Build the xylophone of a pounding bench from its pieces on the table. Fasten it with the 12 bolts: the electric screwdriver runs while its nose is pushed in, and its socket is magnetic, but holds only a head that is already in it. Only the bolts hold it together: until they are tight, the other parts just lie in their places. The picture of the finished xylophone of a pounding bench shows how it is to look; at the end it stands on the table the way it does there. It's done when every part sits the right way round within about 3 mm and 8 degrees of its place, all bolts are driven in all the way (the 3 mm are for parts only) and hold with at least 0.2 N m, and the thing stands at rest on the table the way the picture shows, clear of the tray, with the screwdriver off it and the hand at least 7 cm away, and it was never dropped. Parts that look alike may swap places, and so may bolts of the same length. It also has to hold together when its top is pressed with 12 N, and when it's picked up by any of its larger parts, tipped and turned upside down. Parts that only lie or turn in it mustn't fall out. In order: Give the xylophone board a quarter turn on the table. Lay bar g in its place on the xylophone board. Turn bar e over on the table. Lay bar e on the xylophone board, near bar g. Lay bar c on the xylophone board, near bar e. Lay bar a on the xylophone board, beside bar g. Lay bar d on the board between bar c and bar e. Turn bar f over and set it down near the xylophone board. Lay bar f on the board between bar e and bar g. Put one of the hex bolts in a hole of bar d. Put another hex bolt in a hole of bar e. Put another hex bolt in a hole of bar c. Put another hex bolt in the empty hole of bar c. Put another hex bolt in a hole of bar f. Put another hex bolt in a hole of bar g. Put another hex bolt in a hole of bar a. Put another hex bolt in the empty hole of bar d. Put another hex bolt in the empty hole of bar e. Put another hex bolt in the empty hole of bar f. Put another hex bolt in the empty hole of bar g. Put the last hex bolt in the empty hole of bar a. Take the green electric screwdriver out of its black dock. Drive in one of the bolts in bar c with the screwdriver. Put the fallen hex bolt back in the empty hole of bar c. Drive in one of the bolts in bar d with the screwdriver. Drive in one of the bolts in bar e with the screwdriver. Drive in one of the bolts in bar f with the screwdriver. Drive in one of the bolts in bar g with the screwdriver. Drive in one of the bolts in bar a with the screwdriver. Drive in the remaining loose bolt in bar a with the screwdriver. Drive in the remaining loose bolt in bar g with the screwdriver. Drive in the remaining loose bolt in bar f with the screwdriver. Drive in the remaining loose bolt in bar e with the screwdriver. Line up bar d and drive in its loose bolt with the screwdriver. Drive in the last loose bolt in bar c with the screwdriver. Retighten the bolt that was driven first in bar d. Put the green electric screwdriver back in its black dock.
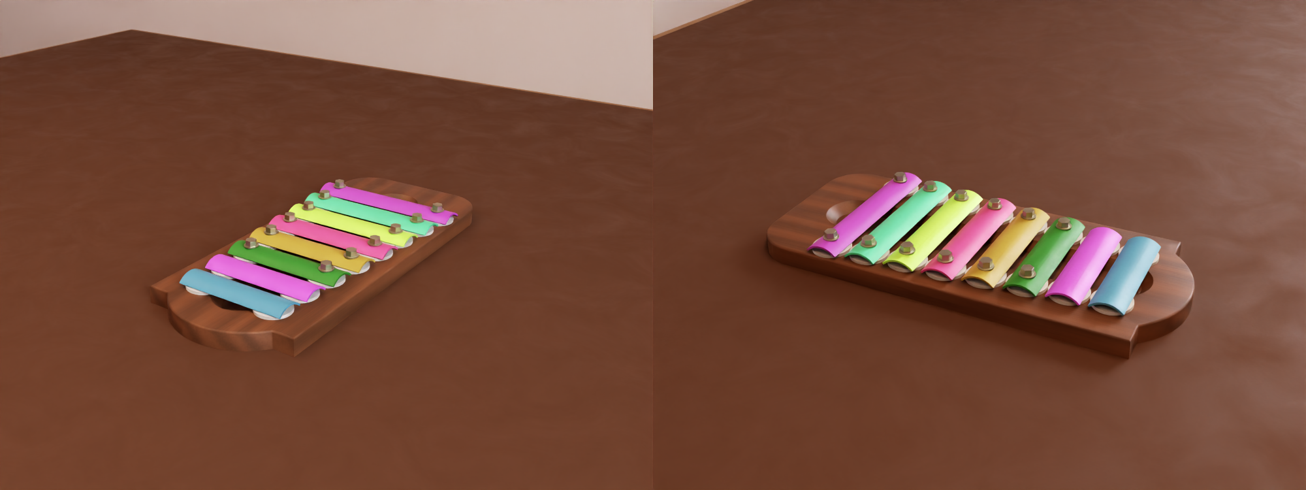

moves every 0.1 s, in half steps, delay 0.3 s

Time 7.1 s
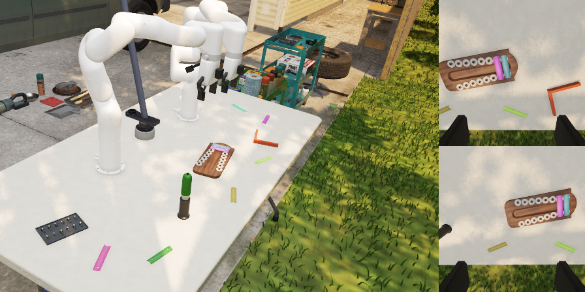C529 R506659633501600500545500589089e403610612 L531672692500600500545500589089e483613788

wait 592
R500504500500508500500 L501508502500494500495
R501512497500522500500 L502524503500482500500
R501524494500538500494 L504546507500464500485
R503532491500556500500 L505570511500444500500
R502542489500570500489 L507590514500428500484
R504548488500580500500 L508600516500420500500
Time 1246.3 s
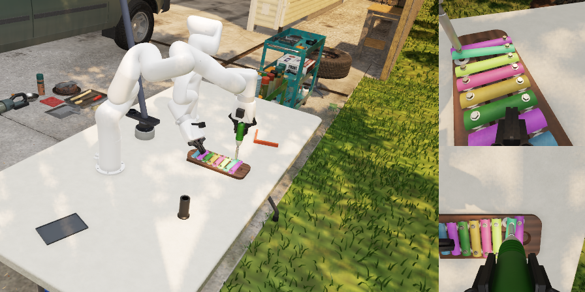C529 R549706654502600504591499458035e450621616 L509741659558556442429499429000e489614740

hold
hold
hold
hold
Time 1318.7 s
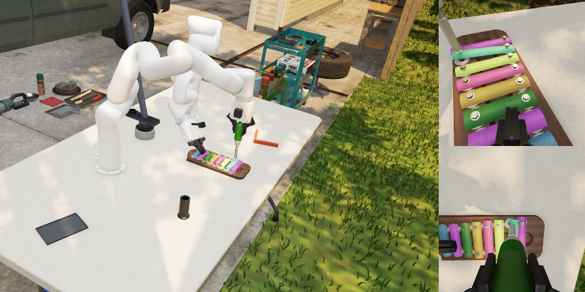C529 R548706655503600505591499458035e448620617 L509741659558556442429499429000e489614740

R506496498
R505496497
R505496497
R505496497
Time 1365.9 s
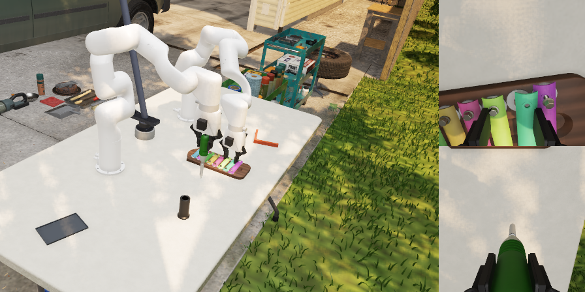C529 R509692589502600504591500458035e410610622 L543742652500600500583500445048e511623733

hold
hold
hold
hold
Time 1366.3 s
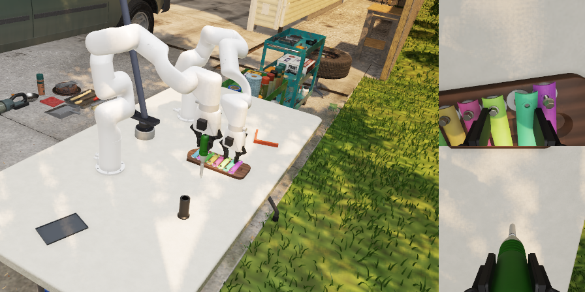C529 R509692589502600504591500458035e410610622 L543742652500600500583500445048e511623733

hold
hold
hold
hold
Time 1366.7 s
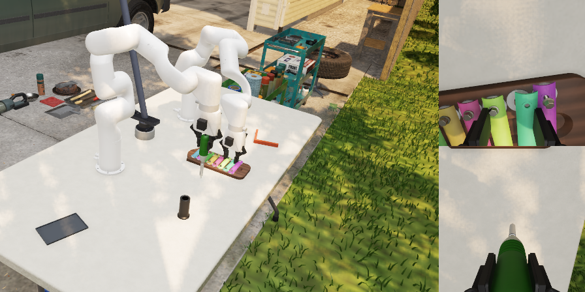C529 R509692589502600504591500458035e410610622 L543742652500600500583500445048e511623733

hold
hold
hold
hold
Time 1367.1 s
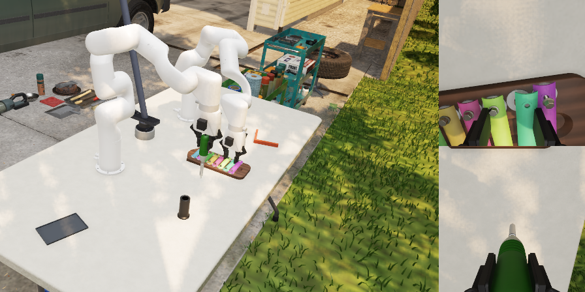C529 R509692589502600504591500458035e410610622 L543742652500600500583500445048e511623733

hold
hold
hold
hold
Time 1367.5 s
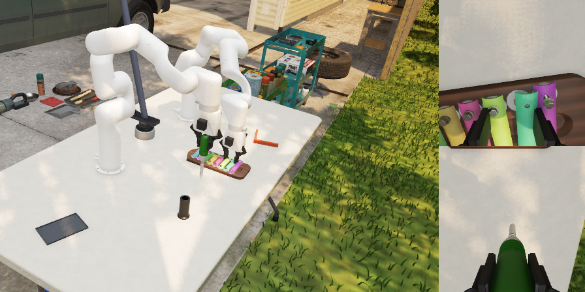C529 R509692589502600504591500458035e410610622 L543742652500600500583500445048e511623733

hold
hold
hold
hold
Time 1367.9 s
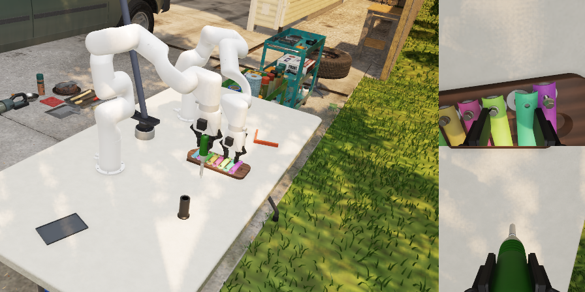C529 R509692589502600504591500458035e410610622 L543742652500600500583500445048e511623733

hold
hold
hold
hold
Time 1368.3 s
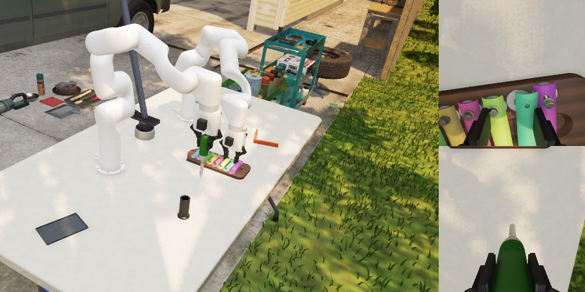C529 R509692589502600504591500458035e410610622 L543742652500600500583500445048e511623733

hold
hold
hold
hold
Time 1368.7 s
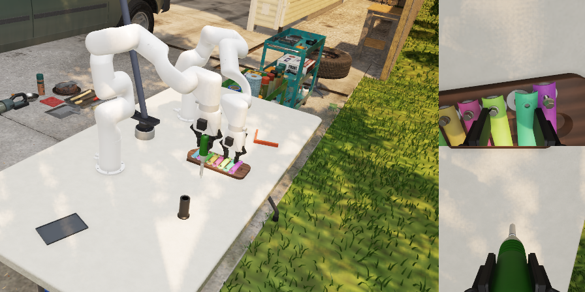C529 R509692589502600504591500458035e410610622 L543742652500600500583500445048e511623733

hold
hold
hold
hold
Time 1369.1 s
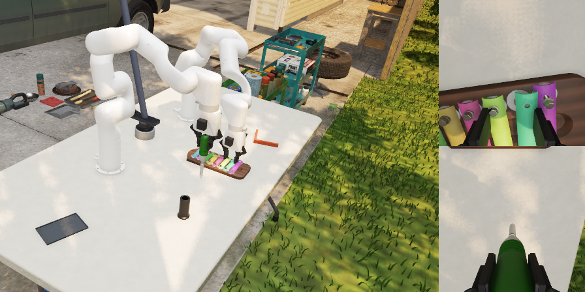C529 R509692589502600504591500458035e410610622 L543742652500600500583500445048e511623733

hold
L503508501
L501508502
hold
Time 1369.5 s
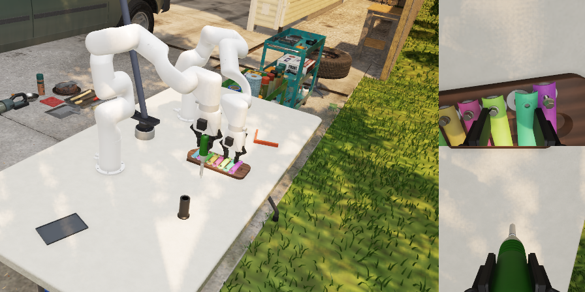C529 R509692589502600504591500458035e410610622 L543742652500600500583500445048e511623733

hold
hold
hold
hold
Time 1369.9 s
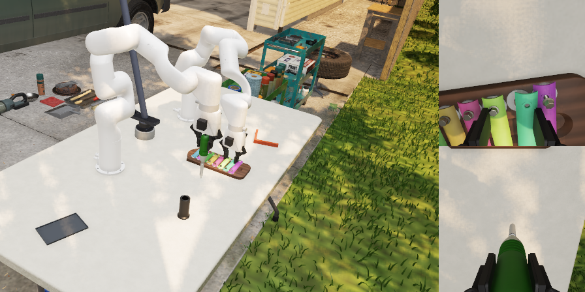C529 R509692589502600504591500458035e410610622 L543742652500600500583500445048e511623733

hold
hold
hold
hold
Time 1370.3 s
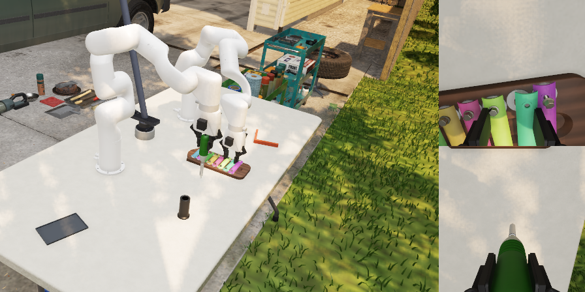C529 R509692589502600504591500458035e410610622 L543742652500600500583500445048e511623733

hold
hold
hold
hold
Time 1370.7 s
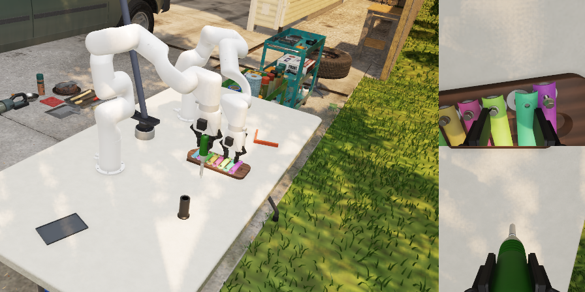C529 R509692589502600504591500458035e410610622 L543742652500600500583500445048e511623733

hold
hold
hold
hold
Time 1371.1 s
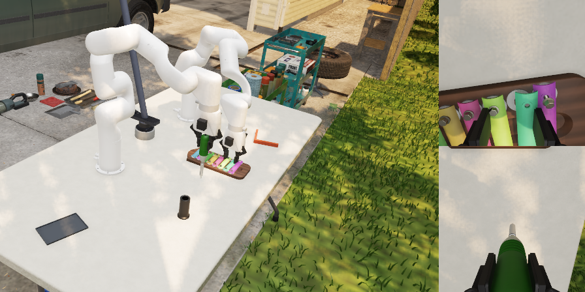C529 R509692589502600504591500458035e410610622 L543742652500600500583500445048e511623733

hold
hold
hold
hold
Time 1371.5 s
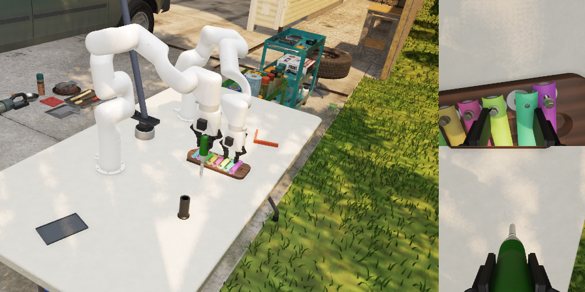C529 R509692589502600504591500458035e410610622 L543742652500600500583500445048e511623733

hold
hold
hold
hold
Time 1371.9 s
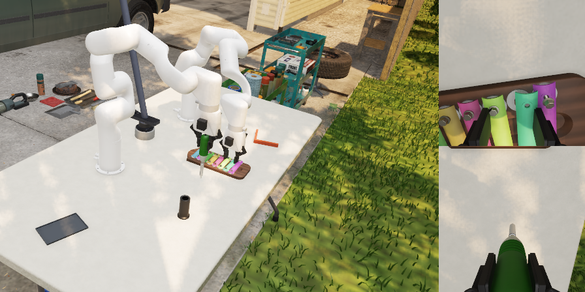C529 R509692589502600504591500458035e410610622 L543742652500600500583500445048e511623733

hold
hold
hold
hold
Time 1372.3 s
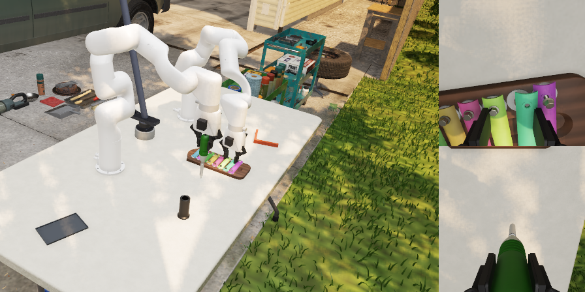C529 R509692589502600504591500458035e410610622 L543742652500600500583500445048e511623733

hold
hold
hold
hold
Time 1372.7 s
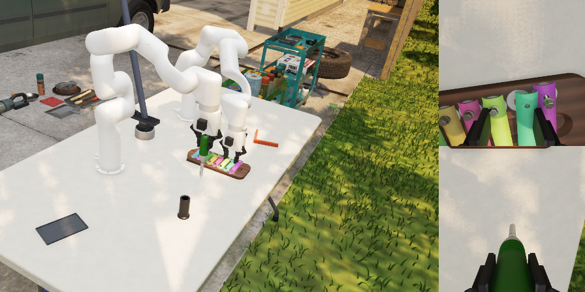C529 R509692589502600504591500458035e410610622 L543742652500600500583500445048e511623733

hold
hold
hold
hold
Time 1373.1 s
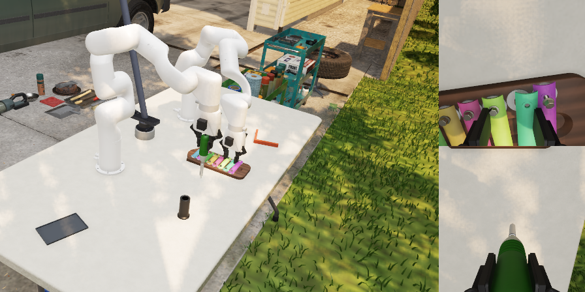C529 R509692589502600504591500458035e410610622 L543742652500600500583500445048e511623733

hold
hold
hold
hold
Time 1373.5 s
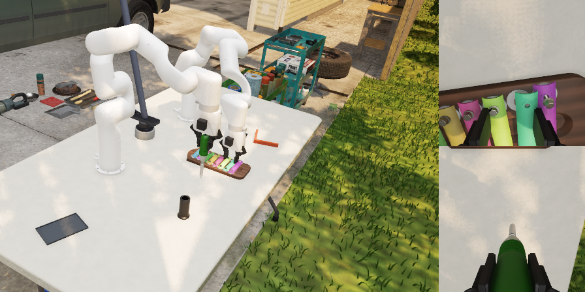C529 R509692589502600504591500458035e410610622 L543742652500600500583500445048e511623733

hold
hold
hold
hold
